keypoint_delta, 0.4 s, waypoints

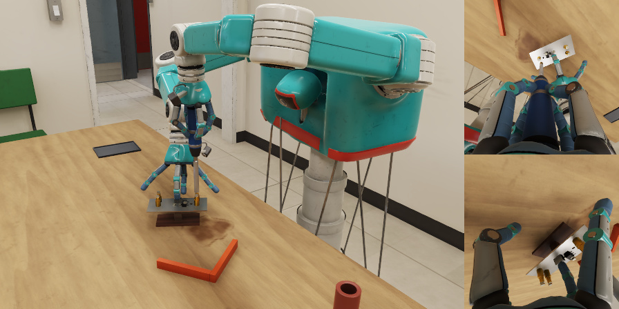R -130 506 961, -1 94 -35, -4 -35 -94, 86, tips 0 -49 123, 92 0 112, 0 50 123, -96 0 108. L -87 328 923, 2 100 2, -91 2 -42, 22, tips 0 15 120, 19 0 121, 0 -20 122, -17 0 122. Base. Camera 1315, 0 38 92, 100 -1 0

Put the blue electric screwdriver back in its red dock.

R500502499500498498500503506t500500500i504500496m500499500r500500500 L500490500513500506486501493t500475483i462500469m500539468r538500467 B500500500
